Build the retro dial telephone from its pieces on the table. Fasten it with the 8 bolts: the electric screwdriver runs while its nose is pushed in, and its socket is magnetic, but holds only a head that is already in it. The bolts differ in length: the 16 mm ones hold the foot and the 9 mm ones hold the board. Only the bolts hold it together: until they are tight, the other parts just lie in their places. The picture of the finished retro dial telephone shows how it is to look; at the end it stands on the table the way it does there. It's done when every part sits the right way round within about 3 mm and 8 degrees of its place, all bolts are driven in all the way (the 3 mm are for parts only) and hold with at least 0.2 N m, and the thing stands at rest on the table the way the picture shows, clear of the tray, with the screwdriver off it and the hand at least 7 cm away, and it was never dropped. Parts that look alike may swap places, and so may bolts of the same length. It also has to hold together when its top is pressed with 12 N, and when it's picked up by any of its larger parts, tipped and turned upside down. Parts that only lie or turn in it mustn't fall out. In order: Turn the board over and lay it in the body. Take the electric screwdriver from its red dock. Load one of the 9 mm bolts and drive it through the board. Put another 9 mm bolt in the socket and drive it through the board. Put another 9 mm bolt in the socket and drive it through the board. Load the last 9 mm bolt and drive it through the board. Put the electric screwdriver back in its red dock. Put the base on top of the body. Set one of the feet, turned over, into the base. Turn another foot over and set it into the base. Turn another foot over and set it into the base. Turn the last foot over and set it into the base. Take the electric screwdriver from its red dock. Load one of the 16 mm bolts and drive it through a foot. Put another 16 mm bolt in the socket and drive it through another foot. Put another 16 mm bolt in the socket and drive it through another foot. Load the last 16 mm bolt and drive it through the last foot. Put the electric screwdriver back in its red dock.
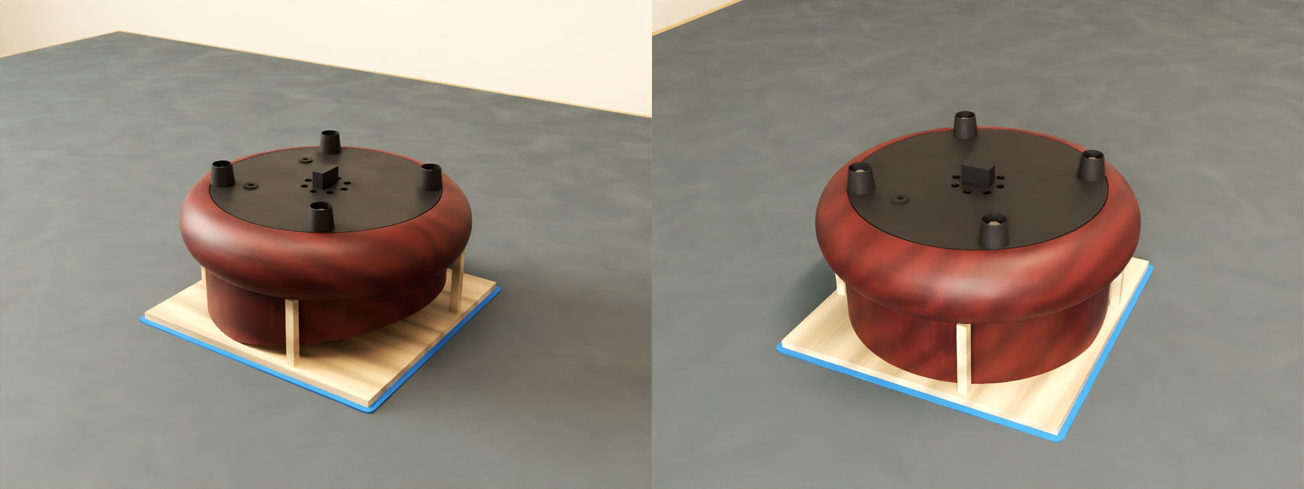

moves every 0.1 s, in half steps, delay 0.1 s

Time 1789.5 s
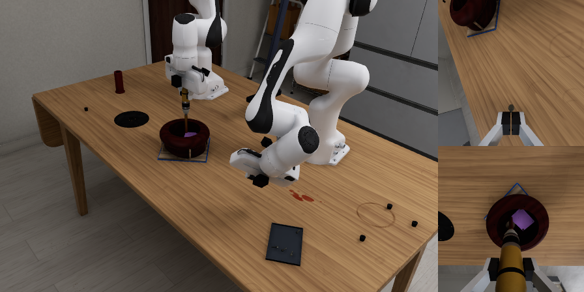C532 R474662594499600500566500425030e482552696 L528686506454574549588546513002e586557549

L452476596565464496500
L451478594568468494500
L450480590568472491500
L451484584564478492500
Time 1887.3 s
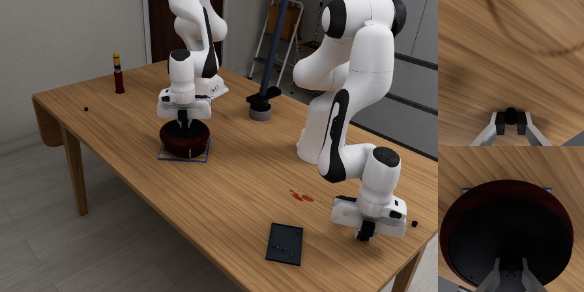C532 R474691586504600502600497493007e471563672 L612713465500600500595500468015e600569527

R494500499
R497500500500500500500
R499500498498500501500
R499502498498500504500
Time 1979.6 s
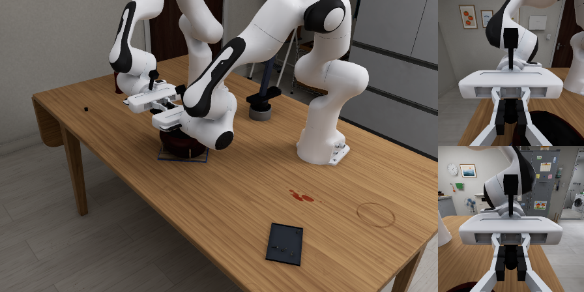C532 R461657562566501425425500434014e450567676 L461657562434501575575500566015e568565546

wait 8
L500500500500500500514
L500500500500500500512
hold
hold
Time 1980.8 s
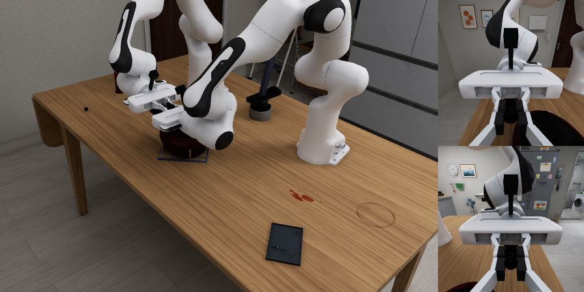C532 R461657562566501425425500434014e450567676 L461657562434501575575500566023e568565546

hold
hold
L505500496
L510500490
L514500485
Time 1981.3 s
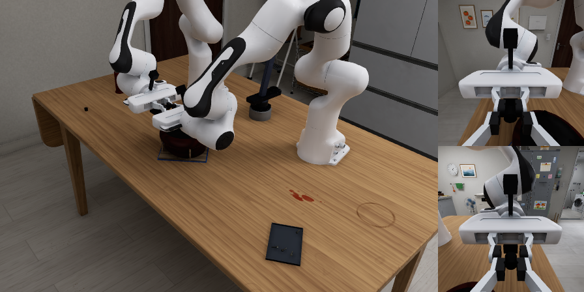C532 R461657562566501425425500434014e450567676 L461657562434501575575500566027e568565546

L512500483
L510500487
L505500494
hold
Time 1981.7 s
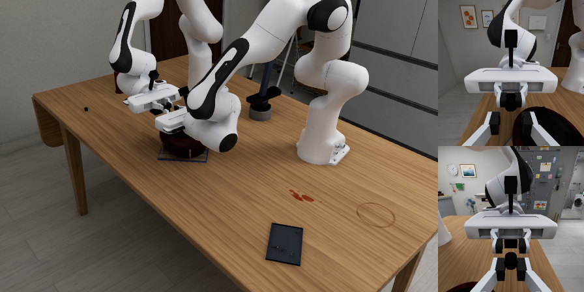C532 R461657562566501425425500434014e450567676 L464657559434501575575500566027e569564546

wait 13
L500500497
R493500508498500507500 L514500485
R485502516495500514500 L529500466
R483506520490498533500 L548500444
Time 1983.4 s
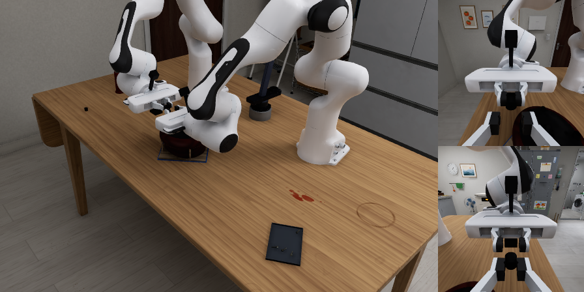C532 R461657563566502425425498434014e450567677 L465657558434501575575500566027e570564546

R490512520484494555500 L560500433
R495512516477490570500 L567500425
R494514515475488576500 L565500426
R495516514476482578500 L556500438
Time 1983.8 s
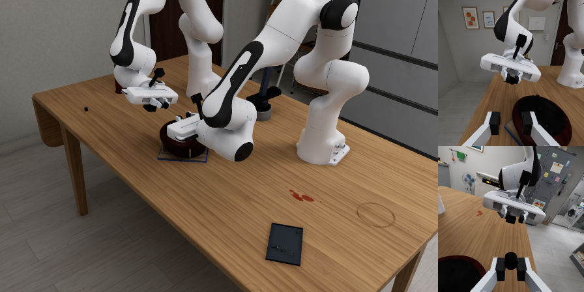C532 R458659567566516426434464434014e454564679 L476657545434501575575500566027e575563544

R500516513477478577500 L542500453
R500516513478474574500 L524500475
R500516513479472573500
R500516513479466573500
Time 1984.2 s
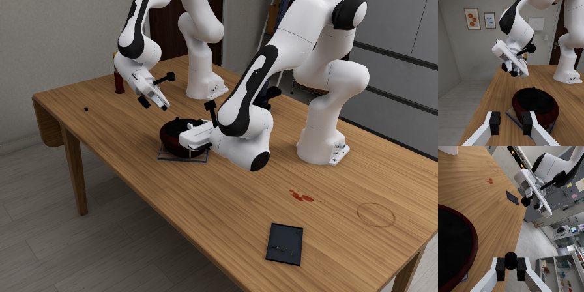C532 R457662570561539431477426437014e460560681 L485657534433501575575500567027e578563542

R500516510481462572500 L500500500
R502518509483458568500
R502518509485454566500
R503518510485450564500
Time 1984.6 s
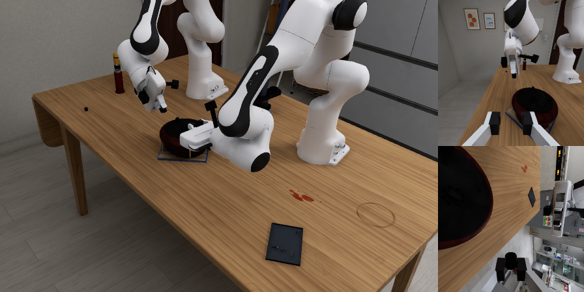C532 R457666572553560441535420450014e464559682 L485657534434501575575500566027e578563541

R504518509488448561500
R503520508492444559500
R503520508492442556500
R502520509494438552500
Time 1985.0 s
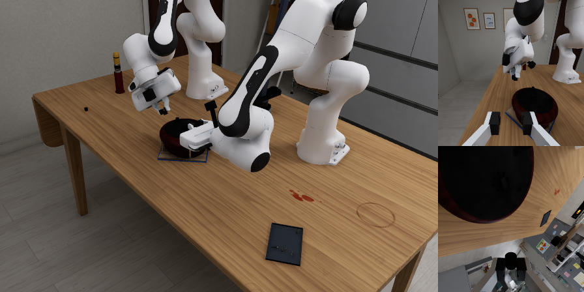C532 R457669574542578454581444481014e467558682 L485657534434501575575500566027e578563541

R504520509497436550500
R503520508500434547500
R503520508502432543500
R502518506506428541500
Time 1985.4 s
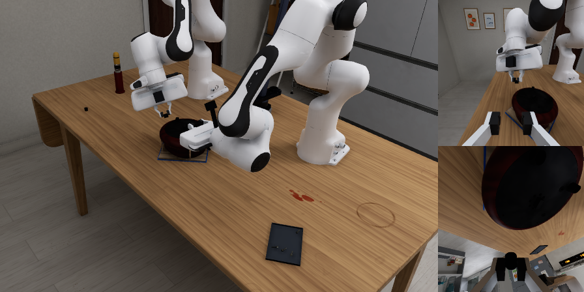C532 R457673575529590469594478525014e468559680 L485657534434501575575500566027e578563541

R500516507506428538500
R500518507511426534500
R500520507514426532500
R502520506516428528500
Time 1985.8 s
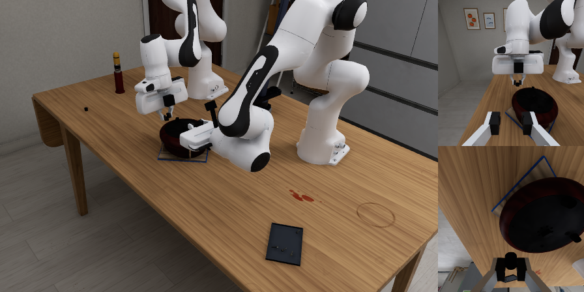C532 R458677577515598486571499571014e469560677 L485657534434501575575500566027e578563541

R500518507517432522500
R499524506514454515500
R501530504505480506500
R501532504501494502500
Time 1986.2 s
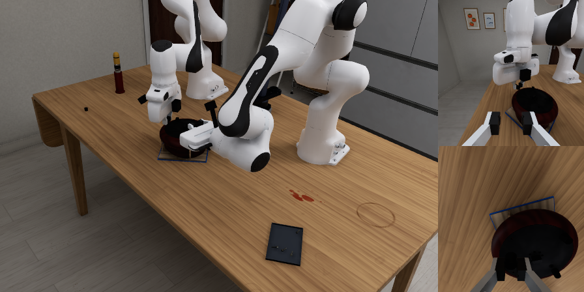C532 R458681578501600501531498595014e469563673 L485657534434501575575500566027e578563541

R501530502
R502520499
hold
hold
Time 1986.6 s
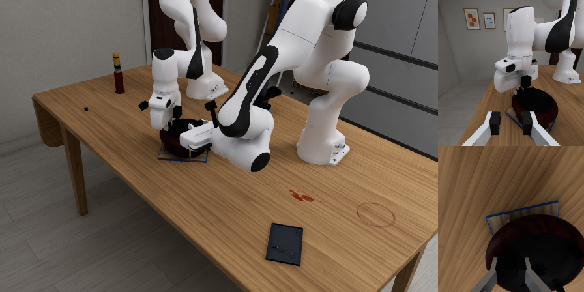C532 R458688578501600502528498596014e467565670 L485657534434501575575500566027e578563541

hold
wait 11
R500502500
R500506500
R500510500
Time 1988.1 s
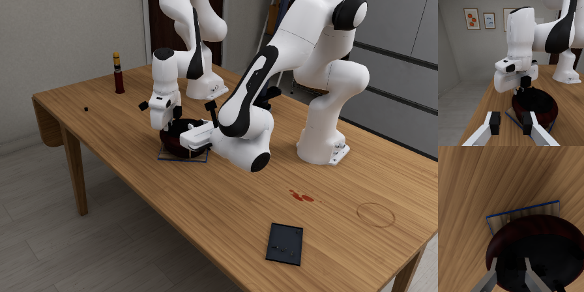C532 R458687578501600502528498596014e467565670 L485657534434501575575500566027e578563541

R500510500
R500510500
hold
hold
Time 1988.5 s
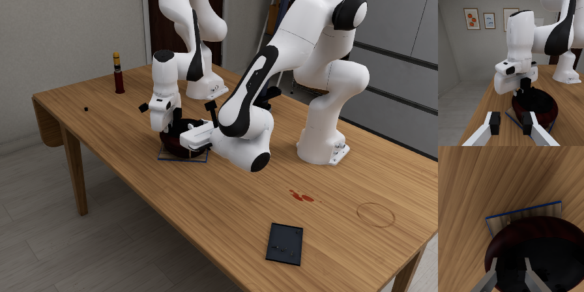C532 R458689578501600502528498596014e467566669 L485657534434501575575500566027e578563541

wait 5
R500502500
hold
hold
hold
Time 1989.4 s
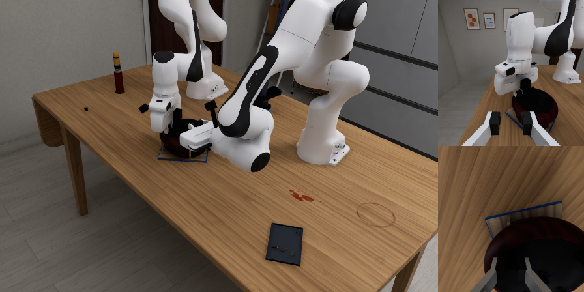C532 R458690578501600502528498596014e467566668 L485657534434501575575500566027e578563541

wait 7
R500502500
hold
hold
R500500500
hold
hold
hold
Re488502501
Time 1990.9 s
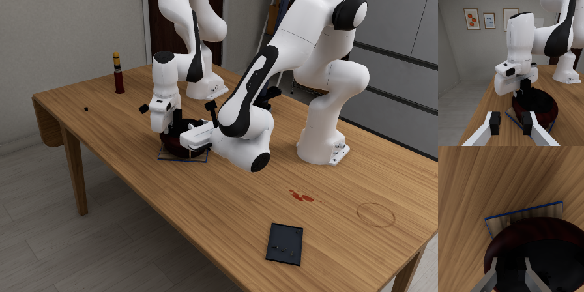C532 R458690578501600502528498596014e467566668 L485657534434501575575500566027e578563541

hold
hold
R500502500
hold
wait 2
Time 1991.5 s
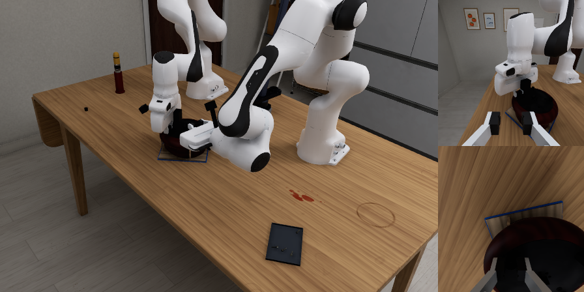C532 R458690578501600502528498596014e465566669 L485657534434501575575500566027e578563541

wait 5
R500502500500500500514
R500502500500500500510
hold
hold
hold
hold
